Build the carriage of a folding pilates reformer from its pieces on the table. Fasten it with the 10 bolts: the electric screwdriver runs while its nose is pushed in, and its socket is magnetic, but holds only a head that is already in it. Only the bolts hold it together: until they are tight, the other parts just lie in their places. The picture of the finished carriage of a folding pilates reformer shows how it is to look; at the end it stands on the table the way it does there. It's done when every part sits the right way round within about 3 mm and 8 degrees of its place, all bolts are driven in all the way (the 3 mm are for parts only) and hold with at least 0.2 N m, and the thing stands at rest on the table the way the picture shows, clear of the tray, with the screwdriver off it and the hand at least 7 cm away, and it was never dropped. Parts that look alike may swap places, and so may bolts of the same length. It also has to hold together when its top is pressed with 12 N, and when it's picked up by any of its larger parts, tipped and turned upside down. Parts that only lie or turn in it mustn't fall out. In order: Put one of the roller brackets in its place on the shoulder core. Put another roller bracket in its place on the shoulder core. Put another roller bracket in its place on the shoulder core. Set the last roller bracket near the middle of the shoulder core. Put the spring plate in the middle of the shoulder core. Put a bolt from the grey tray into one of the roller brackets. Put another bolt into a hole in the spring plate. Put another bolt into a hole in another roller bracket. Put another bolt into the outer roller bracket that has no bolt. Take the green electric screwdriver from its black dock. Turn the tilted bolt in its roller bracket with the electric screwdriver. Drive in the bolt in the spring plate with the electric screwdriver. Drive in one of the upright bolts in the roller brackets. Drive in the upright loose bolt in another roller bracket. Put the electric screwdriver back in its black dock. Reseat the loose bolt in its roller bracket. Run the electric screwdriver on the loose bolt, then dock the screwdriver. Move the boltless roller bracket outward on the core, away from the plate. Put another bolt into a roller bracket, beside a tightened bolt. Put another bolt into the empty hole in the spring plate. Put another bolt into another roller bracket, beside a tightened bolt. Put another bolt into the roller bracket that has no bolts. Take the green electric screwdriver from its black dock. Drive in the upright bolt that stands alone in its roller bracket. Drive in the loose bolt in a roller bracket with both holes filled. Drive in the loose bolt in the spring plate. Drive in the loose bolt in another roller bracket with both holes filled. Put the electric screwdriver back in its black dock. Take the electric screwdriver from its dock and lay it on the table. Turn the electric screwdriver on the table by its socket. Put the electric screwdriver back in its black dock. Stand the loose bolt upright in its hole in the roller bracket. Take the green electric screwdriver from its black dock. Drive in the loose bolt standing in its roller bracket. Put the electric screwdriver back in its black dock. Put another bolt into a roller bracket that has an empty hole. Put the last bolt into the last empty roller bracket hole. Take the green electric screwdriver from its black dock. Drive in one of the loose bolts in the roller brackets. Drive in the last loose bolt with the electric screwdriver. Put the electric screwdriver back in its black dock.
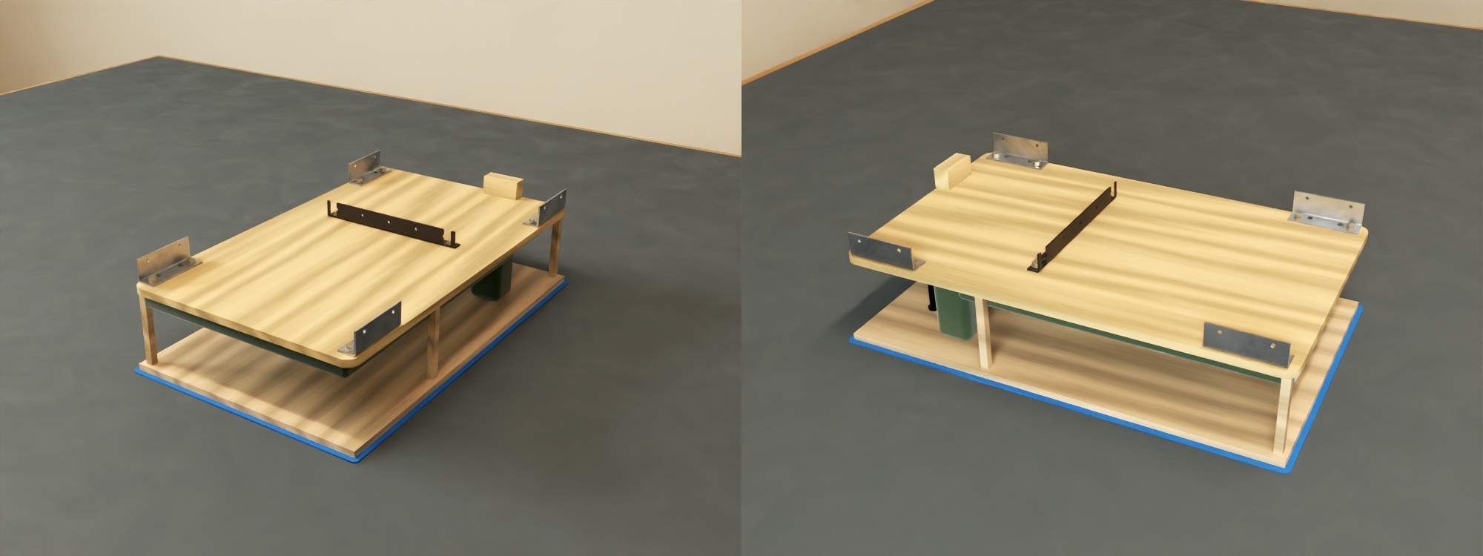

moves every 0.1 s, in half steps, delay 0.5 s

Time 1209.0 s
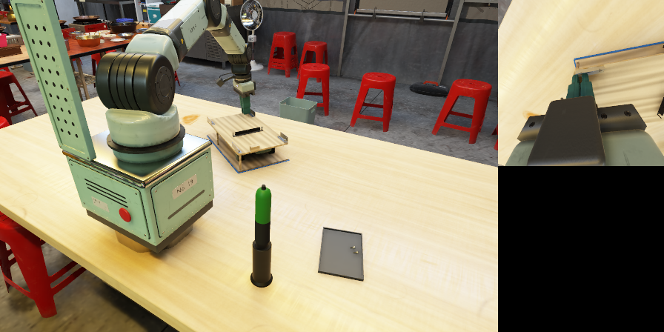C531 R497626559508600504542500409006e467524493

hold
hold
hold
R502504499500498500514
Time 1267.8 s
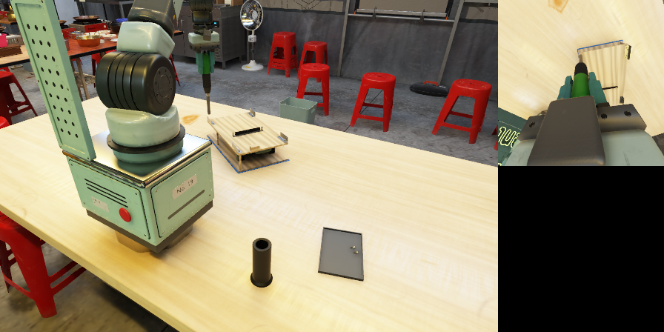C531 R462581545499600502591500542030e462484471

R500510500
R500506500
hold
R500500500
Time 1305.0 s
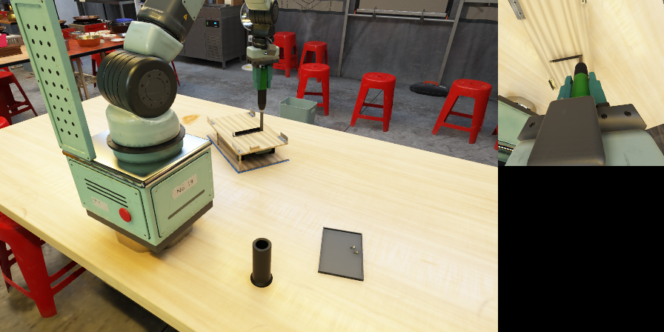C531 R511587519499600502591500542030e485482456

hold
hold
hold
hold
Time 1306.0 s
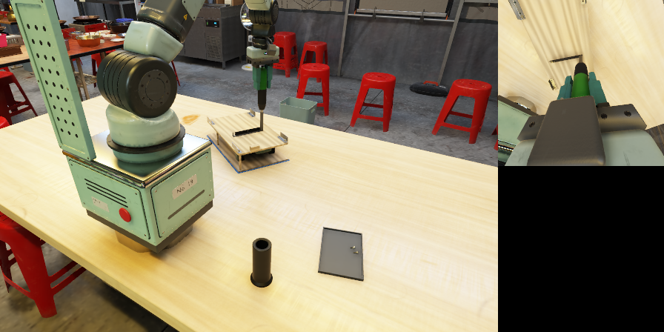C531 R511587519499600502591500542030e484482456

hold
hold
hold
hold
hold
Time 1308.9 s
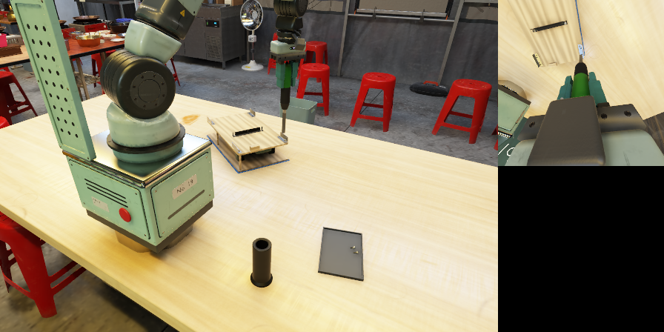C531 R529580498499600502591500542030e489476442

hold
hold
hold
hold
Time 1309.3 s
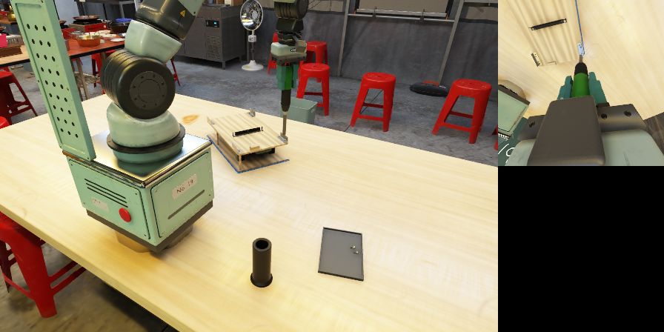C531 R529581498499600502591500542030e489476442

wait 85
R500502497
R502508493
R502514490
R501516492
R500516494
R502512499
R500508500
R500504500
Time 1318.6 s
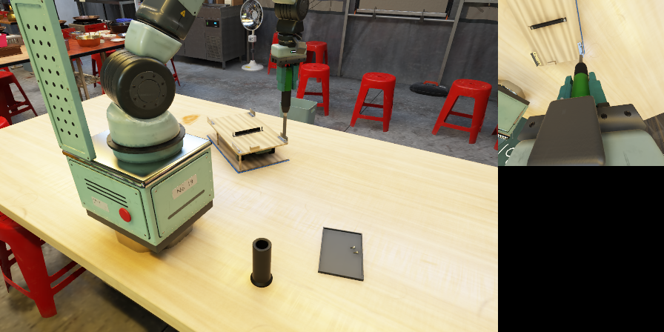C531 R529582496499600502591500542030e490476442

R499504498
R497504500
R496504498
hold
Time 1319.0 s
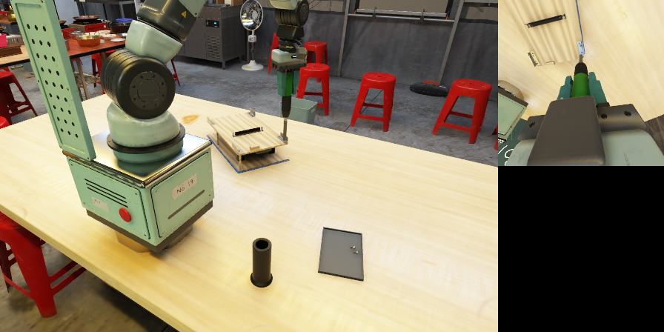C531 R530585496499600502591500542030e490477443

R497502500
R497498503
R498496504
R501494504
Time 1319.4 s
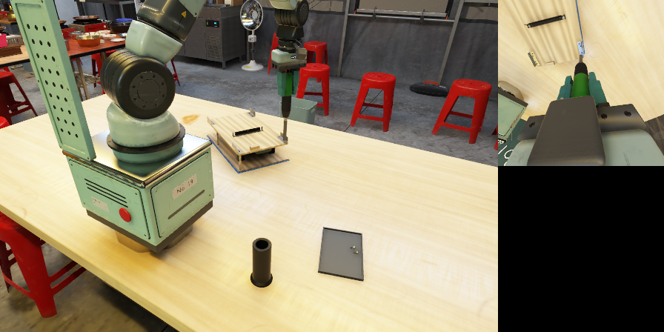C531 R529585496500600502591499542030e490477443

R503494503
R504496502
hold
hold
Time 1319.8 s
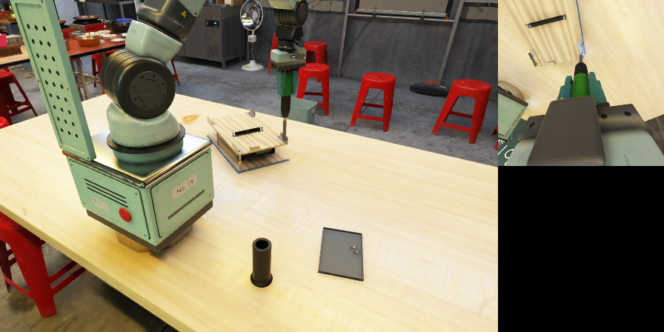C531 R529585496499600502591500542030e490477443

hold
hold
hold
hold
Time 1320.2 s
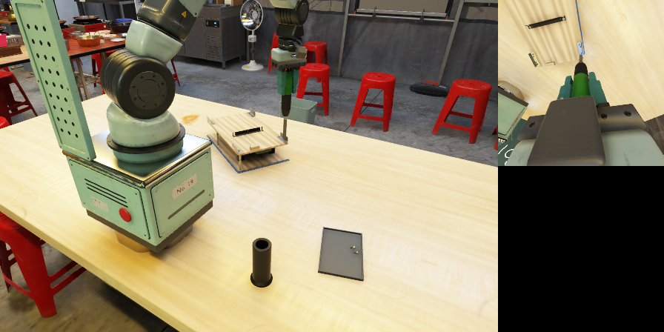C531 R530584496499600502591500542030e490477443

hold
hold
hold
hold
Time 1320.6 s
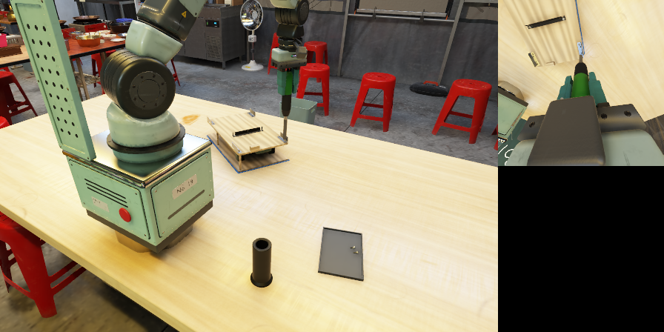C531 R530584496499600502591500542030e490477443

hold
hold
hold
hold
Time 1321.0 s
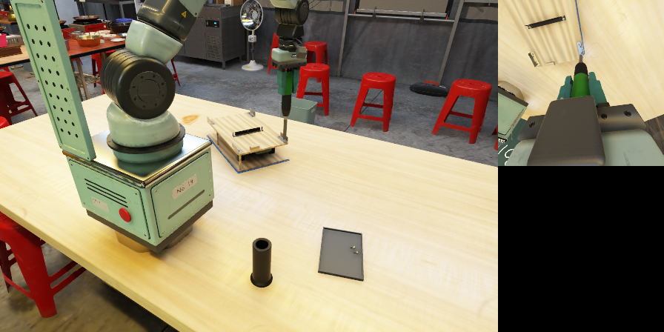C531 R530584496499600502591500542030e490477443

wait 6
R503496500
R506496498
hold
hold
hold
hold
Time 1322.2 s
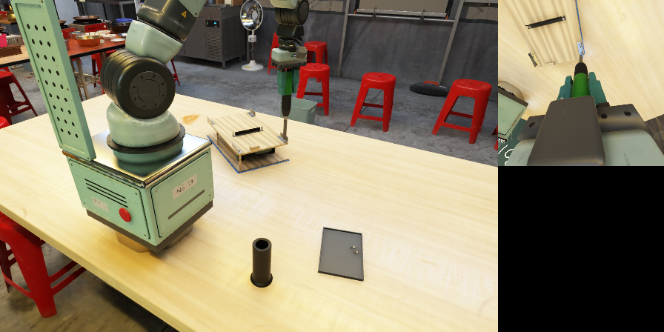C531 R530584496499600502591500542030e490477443

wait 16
R500500500
R500504500
R500510500
R498512501
R498514501
R500514500
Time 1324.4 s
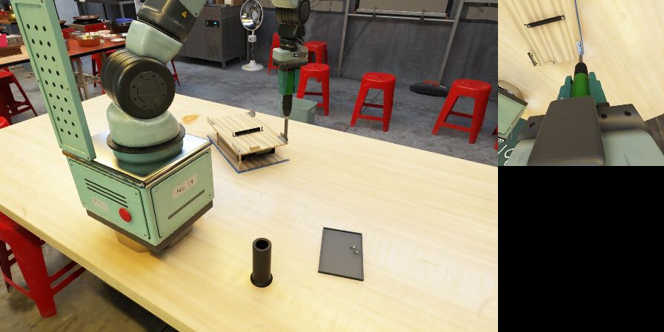C531 R530584496499600502591500542030e491477443

hold
hold
hold
hold
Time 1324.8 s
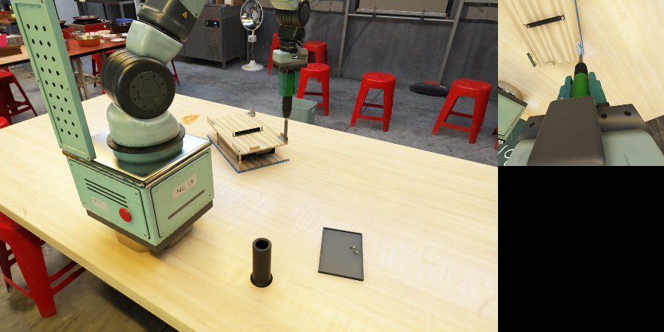C531 R530586496499600502591500542030e491478443

hold
hold
R500508500
hold
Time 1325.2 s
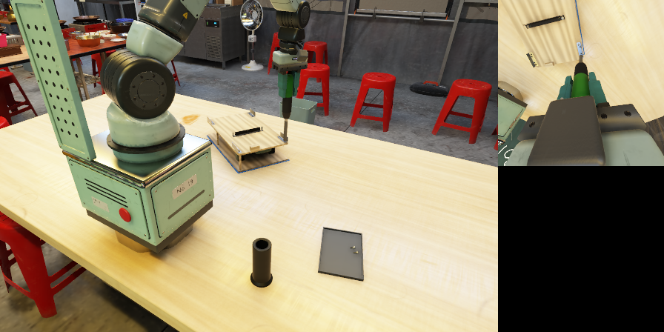C531 R530586496499600502591500542030e492478444

hold
hold
hold
hold
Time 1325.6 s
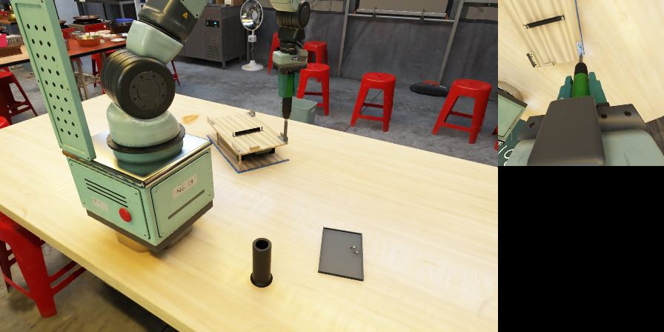C531 R530586496499600502591500542030e492478444

hold
hold
hold
hold
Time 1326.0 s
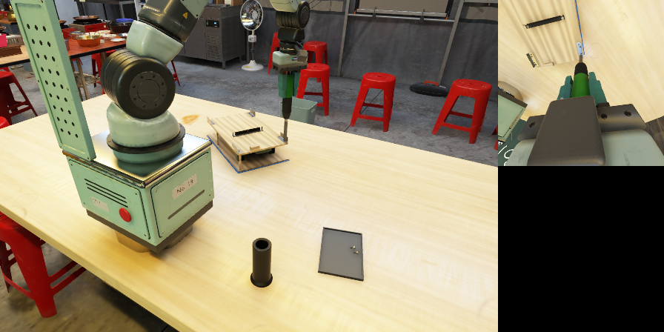C531 R530587496499600502591500542030e492478444

hold
hold
R500508500
hold
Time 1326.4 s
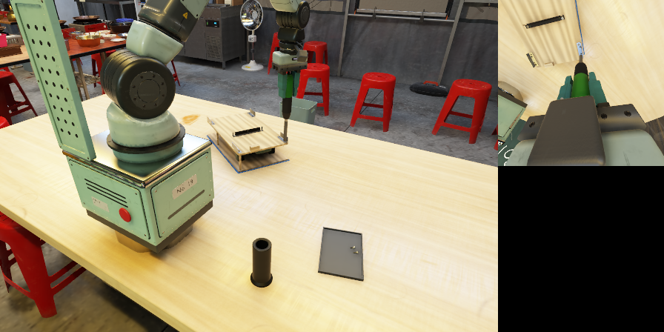C531 R530587496499600502591500542030e492478444

hold
hold
hold
R502508499
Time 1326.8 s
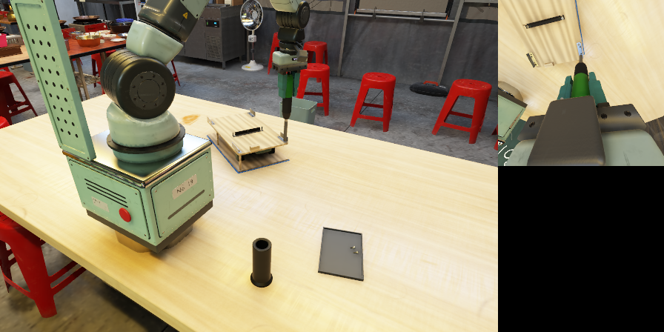C531 R530587496499600502591500542030e492478444

hold
hold
hold
hold
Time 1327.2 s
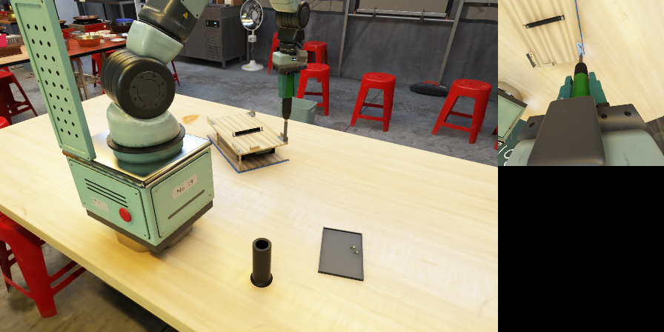C531 R530587496499600502591500542030e492478444

R500508500
hold
hold
hold
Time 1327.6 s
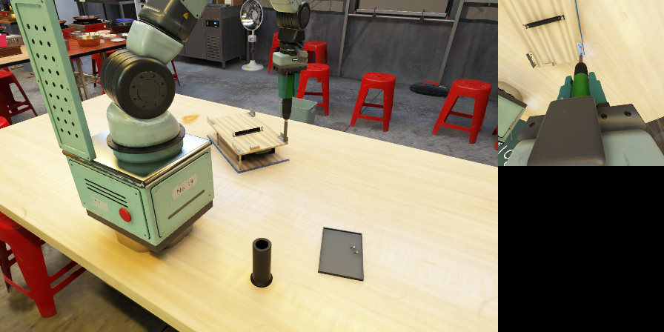C531 R530587496499600502591500542030e492478444

hold
hold
R500508500
hold
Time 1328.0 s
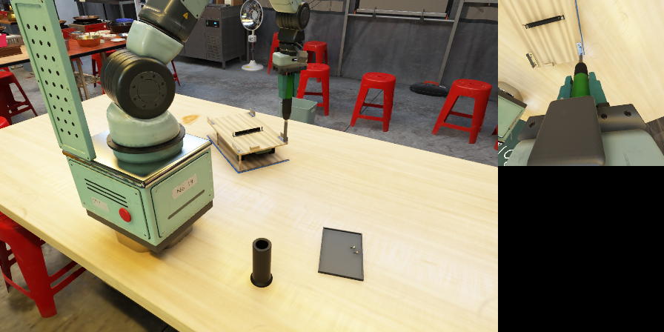C531 R530587496499600502591500542030e492479444

hold
hold
hold
hold
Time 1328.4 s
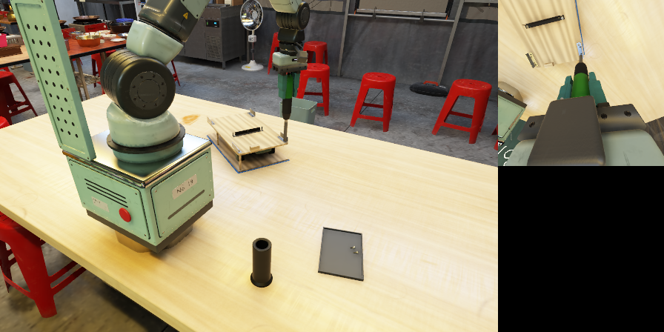C531 R530587496499600502591500542030e492479444

hold
hold
hold
hold
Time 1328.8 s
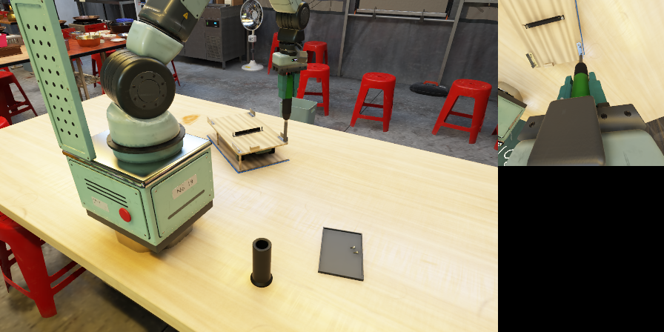C531 R530587496499600502591500542030e492479444

hold
hold
hold
hold
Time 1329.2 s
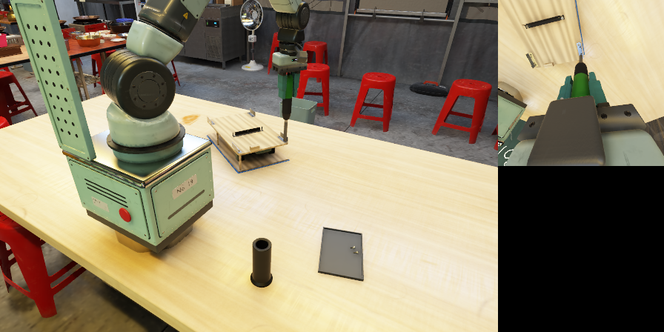C531 R530587496499600502591500542030e492479444

hold
hold
hold
hold
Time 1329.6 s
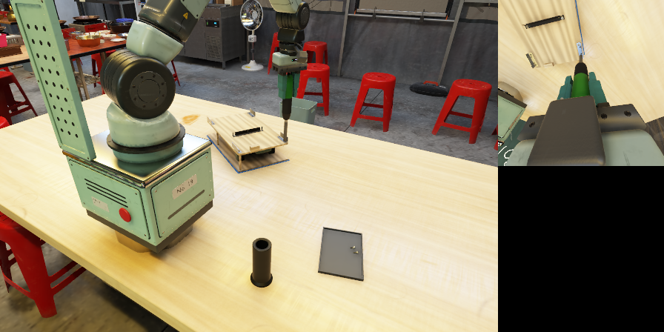C531 R530587496499600502591500542030e492479444

hold
hold
hold
hold
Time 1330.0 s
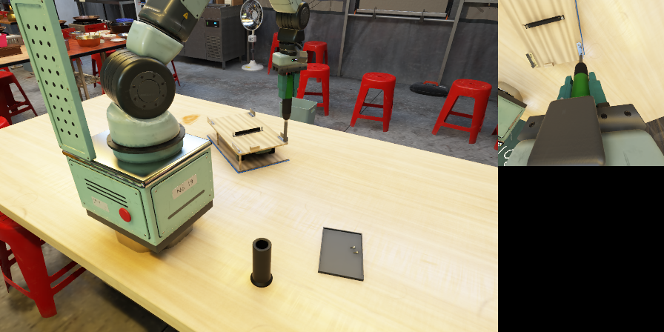C531 R530587496499600502591500542030e492479444

hold
hold
hold
hold
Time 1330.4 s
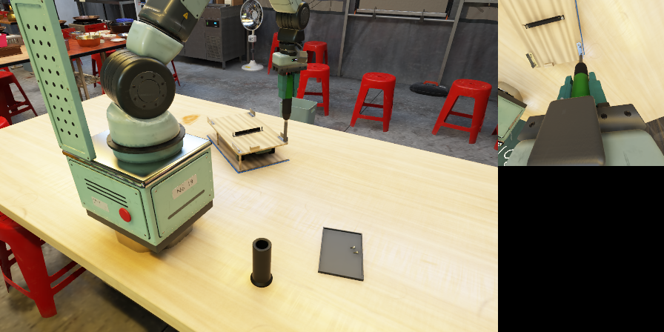C531 R530587496499600502591500542030e492479444

hold
hold
hold
hold
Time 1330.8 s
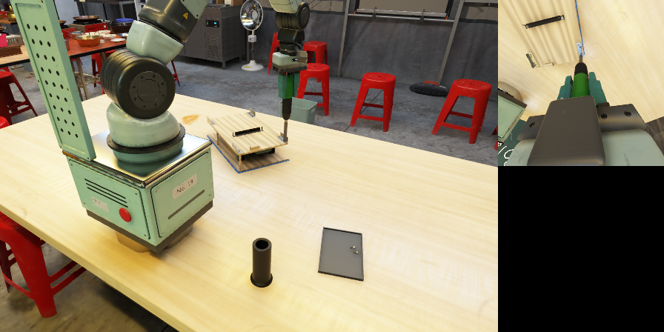C531 R530587496499600502591500542030e492479444

hold
hold
hold
hold
hold
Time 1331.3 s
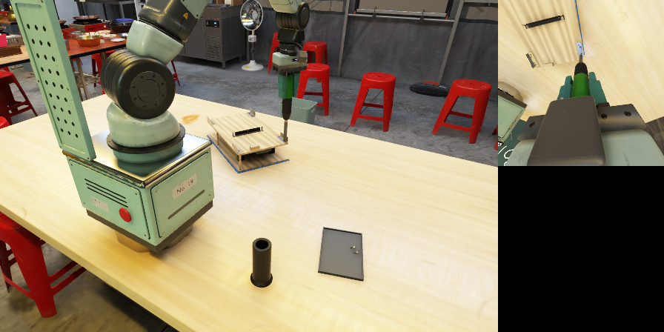C531 R530587496499600502591500542030e492479444

hold
hold
hold
hold
hold
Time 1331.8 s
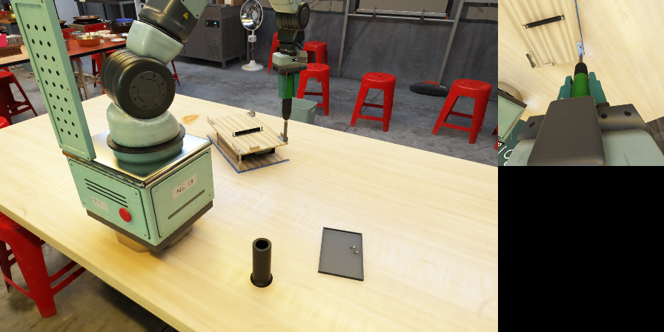C531 R530587496499600502591500542030e492479444

hold
hold
hold
hold
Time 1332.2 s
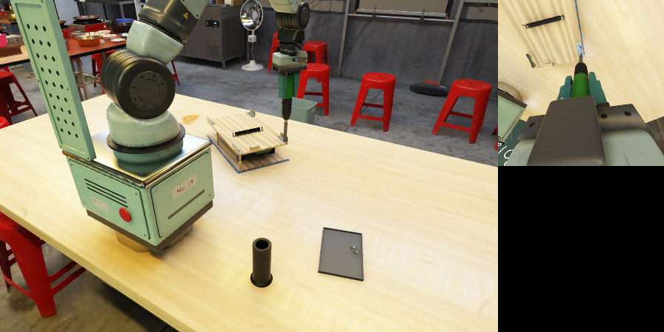C531 R530587496499600502591500542030e492479444

hold
hold
hold
hold
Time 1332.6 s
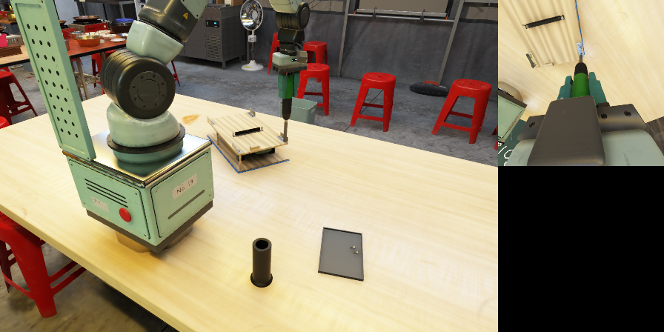C531 R530587496499600502591500542030e492479444

hold
hold
hold
hold
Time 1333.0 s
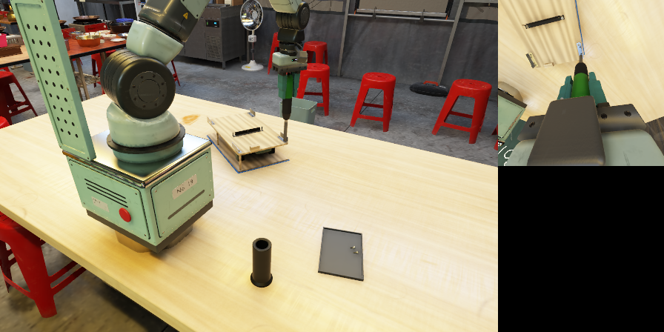C531 R530587496499600502591500542030e492479444

hold
hold
hold
hold
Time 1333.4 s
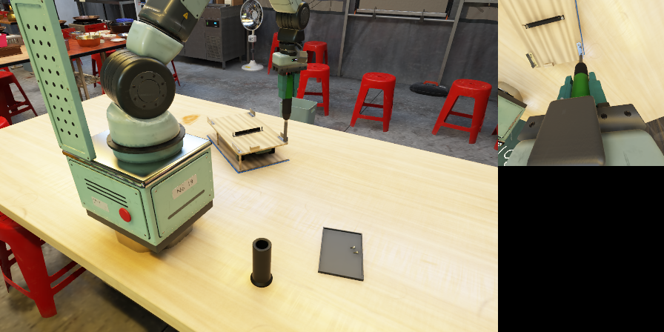C531 R530587496499600502591500542030e492479444

hold
hold
hold
hold
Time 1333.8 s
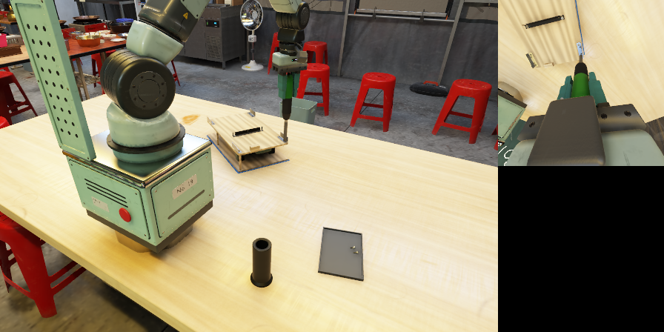C531 R530587496499600502591500542030e492479444

hold
hold
R502504499
R500500500
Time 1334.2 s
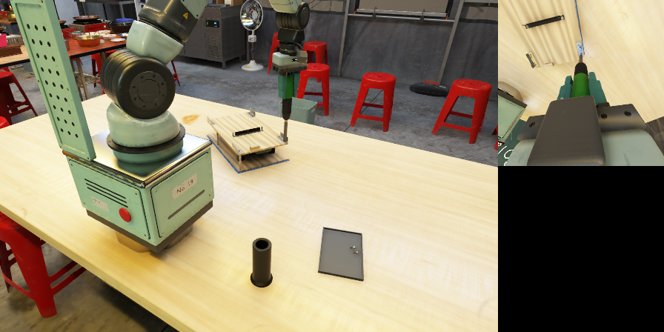C531 R530587496499600502591500542030e492479444

R500498500
R500490500
R500480500
R500468497
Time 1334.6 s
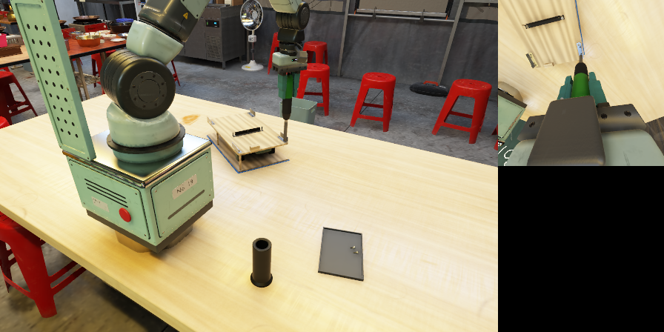C531 R530587496499600502591500542030e492479444

R501462492
R502462477
R503466460
R504474438
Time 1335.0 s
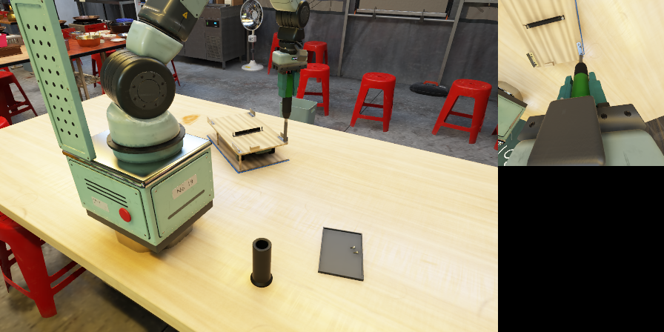C531 R530585496499600502591500542030e491478443

R507482417
R508490400
R507494390
R505494390
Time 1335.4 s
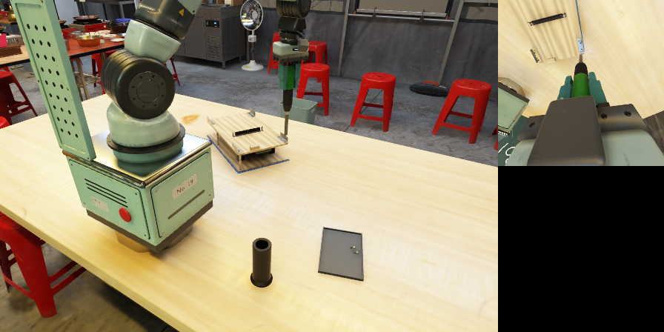C531 R530578492499600502591500542030e488474438

R503494388
R500494394
R500494394497498500500
R500498394
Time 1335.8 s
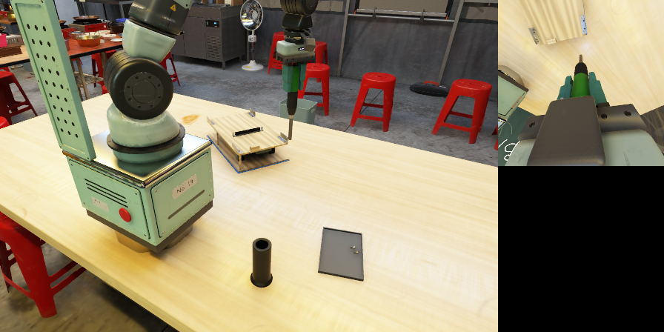C531 R532576473499600502591500542030e484468428

R496500392
R488500391
R479494396
R475492395
